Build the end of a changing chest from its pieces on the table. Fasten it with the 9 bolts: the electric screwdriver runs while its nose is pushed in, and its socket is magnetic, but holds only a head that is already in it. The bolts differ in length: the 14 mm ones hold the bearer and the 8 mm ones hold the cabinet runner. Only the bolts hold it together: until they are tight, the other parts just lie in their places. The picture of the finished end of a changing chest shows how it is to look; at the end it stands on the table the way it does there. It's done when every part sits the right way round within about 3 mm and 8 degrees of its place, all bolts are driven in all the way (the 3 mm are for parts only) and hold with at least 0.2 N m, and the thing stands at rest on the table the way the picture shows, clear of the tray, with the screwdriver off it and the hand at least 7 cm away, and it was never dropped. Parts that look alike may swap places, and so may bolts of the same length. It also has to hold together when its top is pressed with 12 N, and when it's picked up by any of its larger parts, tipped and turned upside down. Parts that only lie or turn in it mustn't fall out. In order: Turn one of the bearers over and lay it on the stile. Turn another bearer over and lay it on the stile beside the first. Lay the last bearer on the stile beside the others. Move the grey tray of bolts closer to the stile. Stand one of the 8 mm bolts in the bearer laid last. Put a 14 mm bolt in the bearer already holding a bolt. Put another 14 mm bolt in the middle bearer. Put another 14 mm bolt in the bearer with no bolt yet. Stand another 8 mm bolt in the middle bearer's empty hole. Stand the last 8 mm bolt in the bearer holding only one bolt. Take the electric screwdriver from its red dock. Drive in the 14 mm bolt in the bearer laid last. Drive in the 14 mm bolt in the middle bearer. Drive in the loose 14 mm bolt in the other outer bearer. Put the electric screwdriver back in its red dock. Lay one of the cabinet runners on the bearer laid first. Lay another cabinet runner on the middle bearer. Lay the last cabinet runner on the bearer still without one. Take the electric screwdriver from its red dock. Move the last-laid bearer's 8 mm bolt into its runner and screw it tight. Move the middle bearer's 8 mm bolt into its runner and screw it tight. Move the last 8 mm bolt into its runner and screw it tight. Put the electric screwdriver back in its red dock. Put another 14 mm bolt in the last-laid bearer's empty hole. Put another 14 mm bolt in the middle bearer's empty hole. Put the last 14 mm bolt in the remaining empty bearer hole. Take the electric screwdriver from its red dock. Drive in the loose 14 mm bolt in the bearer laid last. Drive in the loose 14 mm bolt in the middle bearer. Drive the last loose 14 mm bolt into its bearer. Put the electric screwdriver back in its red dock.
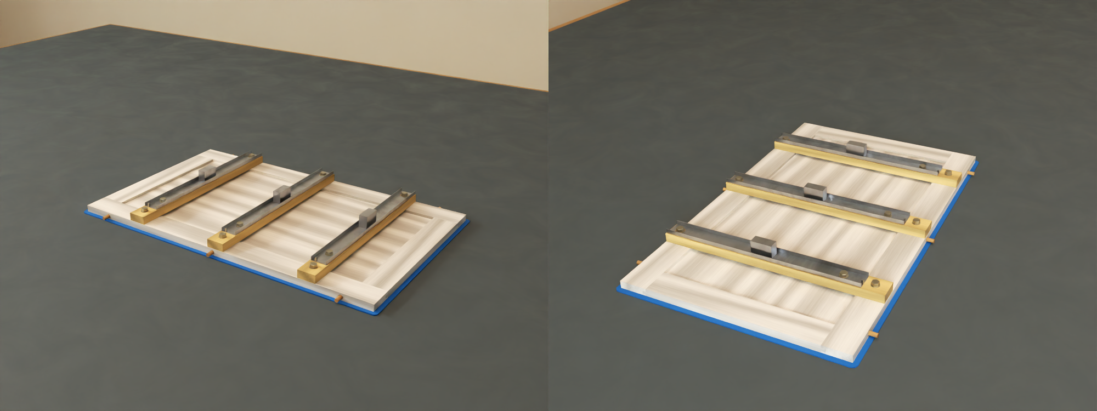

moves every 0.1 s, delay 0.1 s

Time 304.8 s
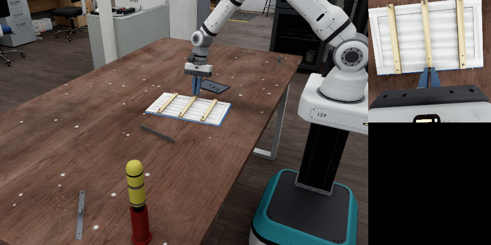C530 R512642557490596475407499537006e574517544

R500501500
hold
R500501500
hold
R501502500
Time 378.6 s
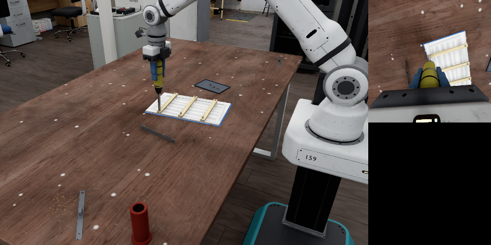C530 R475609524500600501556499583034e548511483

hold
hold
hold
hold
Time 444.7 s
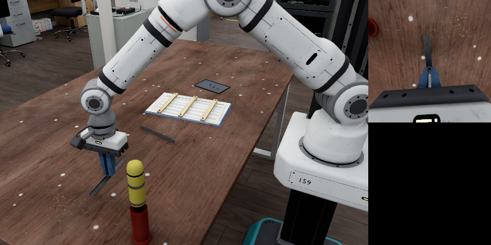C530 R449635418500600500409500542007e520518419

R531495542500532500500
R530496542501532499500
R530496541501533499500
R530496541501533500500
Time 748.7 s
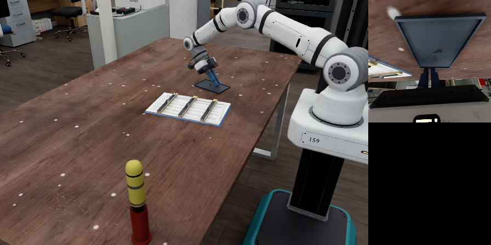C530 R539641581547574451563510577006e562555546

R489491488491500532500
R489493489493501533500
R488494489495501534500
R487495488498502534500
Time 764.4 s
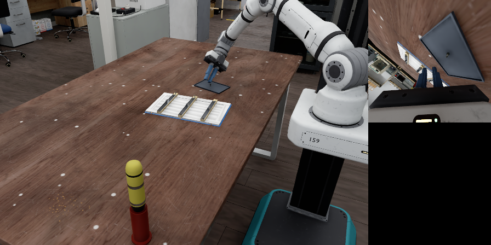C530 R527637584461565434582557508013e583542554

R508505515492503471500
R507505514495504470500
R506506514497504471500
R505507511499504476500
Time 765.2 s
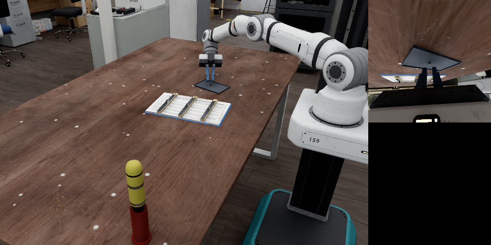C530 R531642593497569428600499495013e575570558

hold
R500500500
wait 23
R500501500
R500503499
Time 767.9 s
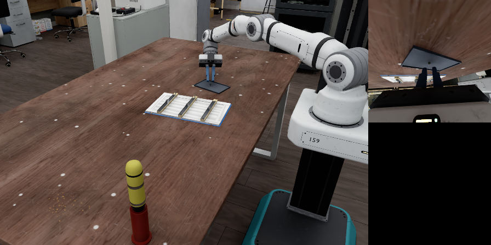C530 R531642593497570428600499495013e575571558

R501505499
R501506500
R501505501
R500504501
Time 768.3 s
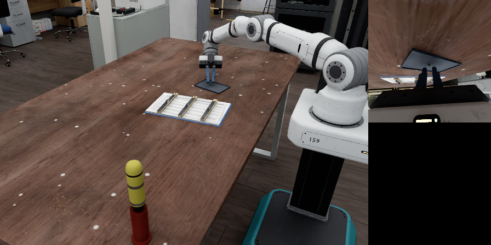C530 R531643593497570428600499495013e575571558

R500503500
R500503500
hold
hold
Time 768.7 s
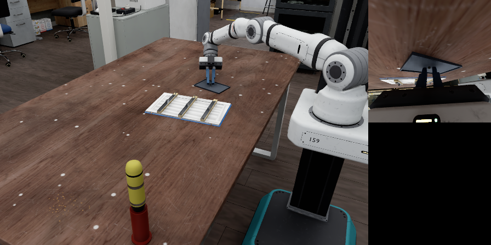C530 R531645593497570428600499495013e575573558

R500500500500500500496
hold
R500500499500500500497
R499499499500500500497
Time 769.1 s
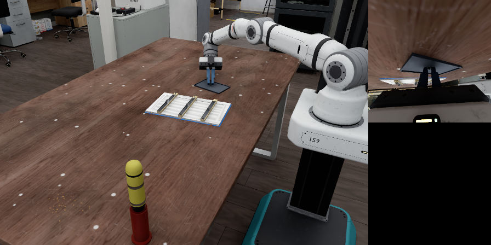C530 R531645593497570428600499495008e575574558

hold
R500500500
hold
hold
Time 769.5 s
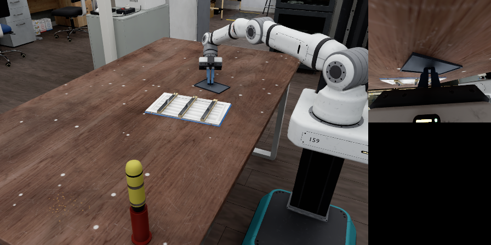C530 R531645593497569428600499495006e575573558

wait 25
R500498500500500501500
R500492498499499504500
R500487495499499509500
R499486490498498519500
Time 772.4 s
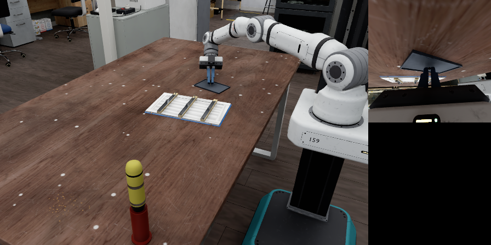C530 R531643593495569428600502496006e576572558

R500487485498497527500
R501490483500498531500
R501492482502500532500
R501493481505502532500
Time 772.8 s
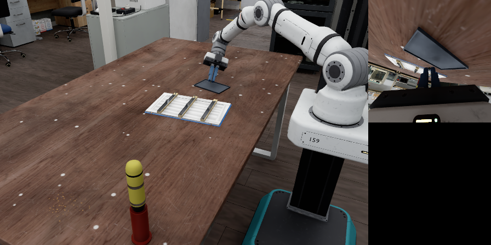C530 R531639587473562427592539499006e581556558

R502494481509503531500
R502494480513504529500
R501495480516504527500
R500496480520504524500
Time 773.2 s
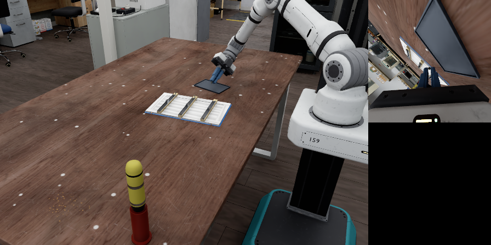C530 R532636579445554437568573503006e588540555

R501497479524504520500
R502498477527503516500
R501499475529502512500
R501499476531499508500
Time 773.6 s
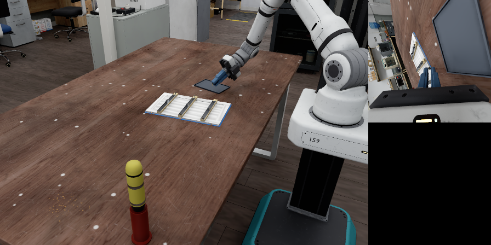C530 R533635570427555459548583528006e593526549

R501499477532496504500
R501500479532494500500
R501501480531492497500
R501501481530489495500
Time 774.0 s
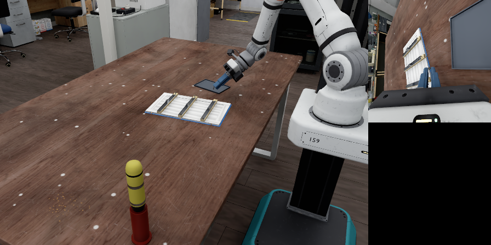C530 R534635560427566482542564564006e592513539

R500501482528487493500
R500501482527486491500
R500502482526484490500
R500504482524483489500
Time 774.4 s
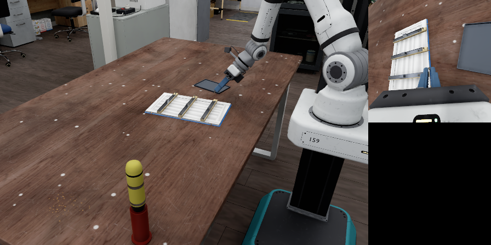C530 R534636553436577498532529590006e589505528

R499506484521483489500
R499507488515487491500
R500507492508491494500
R500505497503496496500
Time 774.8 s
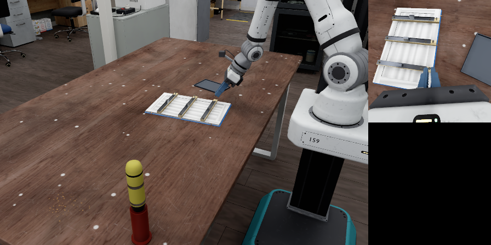C530 R534639547447585506514502599006e585501520

hold
hold
R500499500
hold
hold
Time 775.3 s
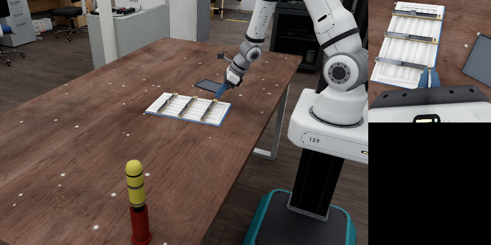C530 R534639547449586506512500599006e584501519

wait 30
R500501500
R499503500
R499505500
R499505500
R500504500
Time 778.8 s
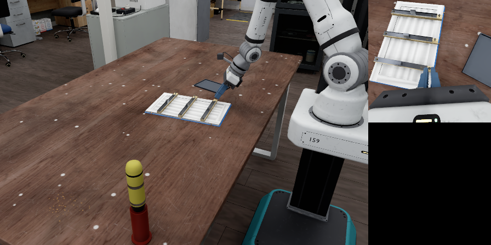C530 R534640547449586506512500599006e583502520

R500503500
hold
R501501500
hold
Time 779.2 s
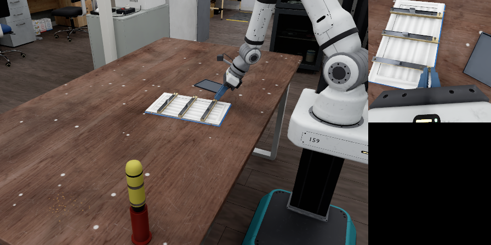C530 R534642547449586506512500599006e582503521

R501501499
hold
R501502499
R501503500500500500500
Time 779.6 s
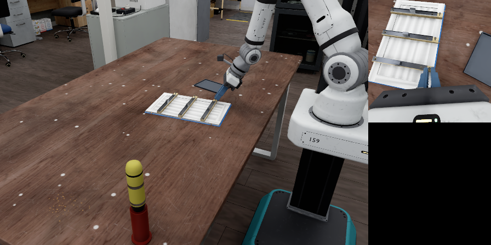C530 R534642546449586506512500599006e582503521

R500500500
hold
hold
hold
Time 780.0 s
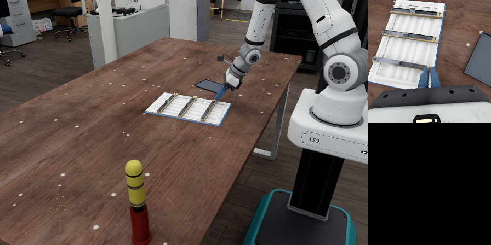C530 R534642547449586506512500599006e582503521

hold
hold
hold
hold
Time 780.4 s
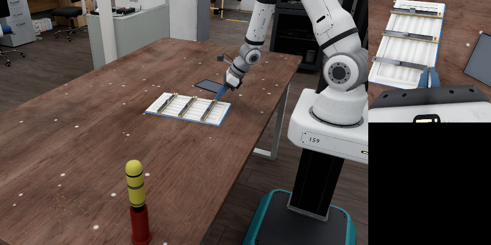C530 R534642547449586506512500599006e582503521

hold
hold
hold
hold
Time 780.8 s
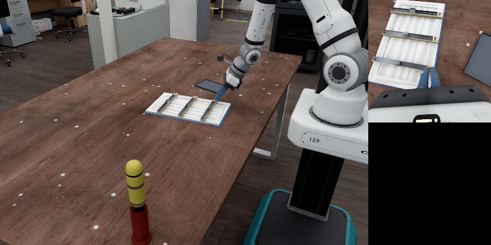C530 R534642547449586506512500599006e582503521

hold
hold
hold
hold
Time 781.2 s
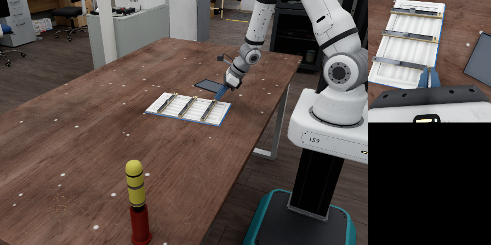C530 R534642547449586506512500599006e582503521

hold
hold
hold
hold
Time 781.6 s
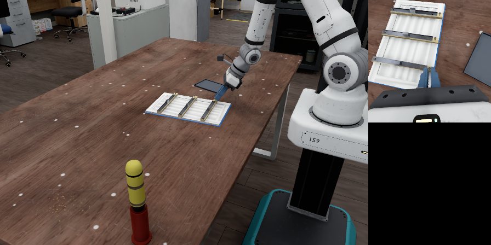C530 R534642547449586506512500599006e582503521

hold
hold
hold
hold
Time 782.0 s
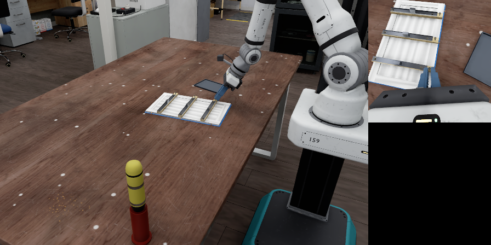C530 R534642547449586506512500599006e582503521

hold
R501500500
hold
R500501500
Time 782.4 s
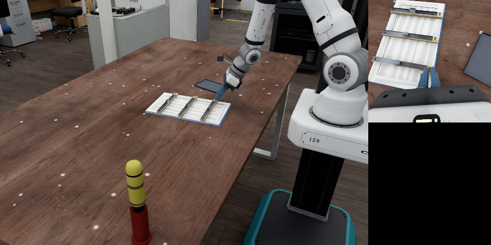C530 R534642547449586506512500599006e582503521

hold
R500502500
R500502500
hold
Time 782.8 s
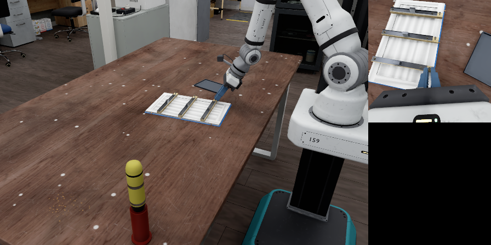C530 R534642547449586506512500599006e582504521

hold
hold
hold
hold
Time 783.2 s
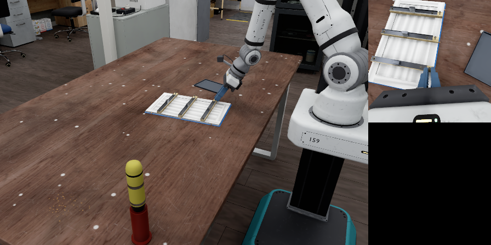C530 R534643547449586506512500599006e582504521

hold
hold
hold
R500500500500500500509
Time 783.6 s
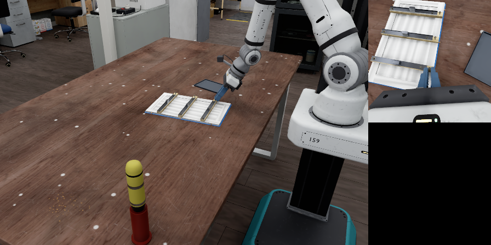C530 R534643547449586506512500599006e582504521

hold
hold
hold
R500497500
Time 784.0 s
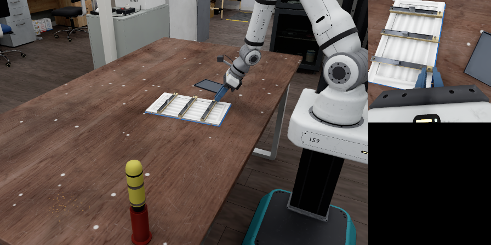C530 R534643547449586506512500599015e582504521

R499491500
R500486500
R500486499
R501489500
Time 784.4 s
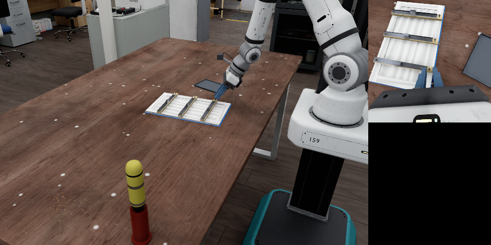C530 R534640547449586506512500599015e583502519

R500494500
R500498500
hold
hold
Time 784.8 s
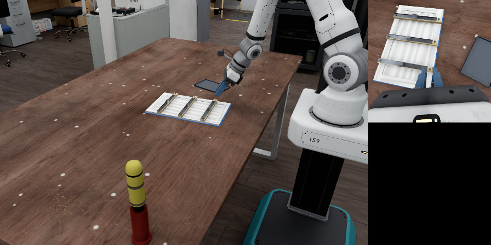C530 R534637547449586506512500599015e585500517

hold
hold
hold
hold
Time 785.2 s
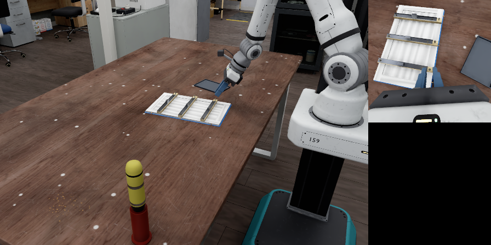C530 R534637547449586506512500599015e585500518

hold
hold
hold
hold
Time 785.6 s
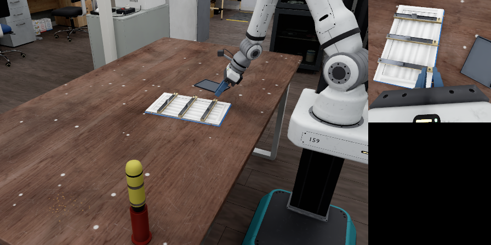C530 R534637547449586506512500599015e585500518

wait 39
R500498500
R502491499498500500500
R504484497495500500500
R506482496492500499500
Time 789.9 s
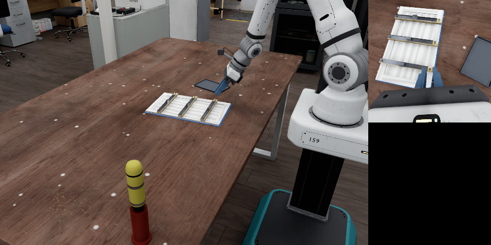C530 R534635546449586505512502599015e586499517

R506485495490500496500
R507489495490499493500
R507491495491499490500
R507492495494499488500
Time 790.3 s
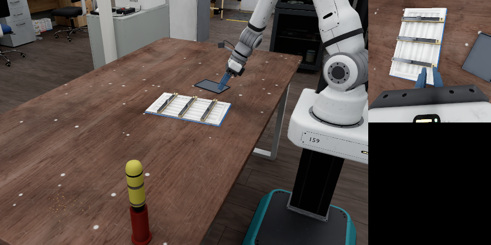C530 R537629545454588493512514598015e590495514

R507494494496498485500
R507495494499498483500
R507496495501498482500
R507496495505498481500
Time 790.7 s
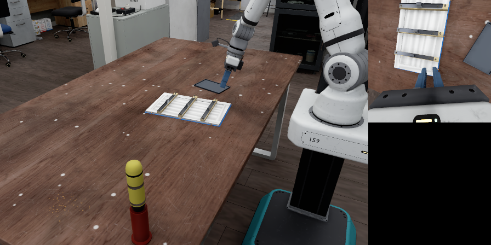C530 R539626542473596489513515598015e590494510

R507496496508498481500
R506498497509498484500
R504499498508498488500
R502500499505499493500
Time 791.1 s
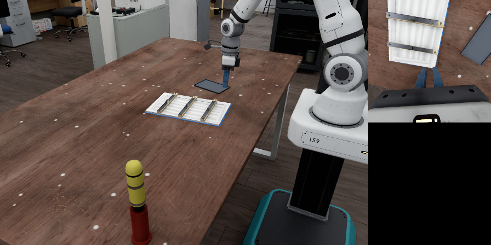C530 R541625541496600498512502599015e586493504

hold
hold
hold
hold
hold
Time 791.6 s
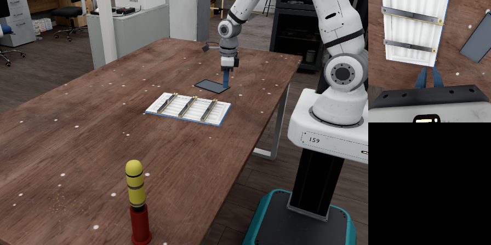C530 R542625540500600501512499599015e585493503

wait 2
B506500500
B518500501
B531500501
R499499497 B540500502
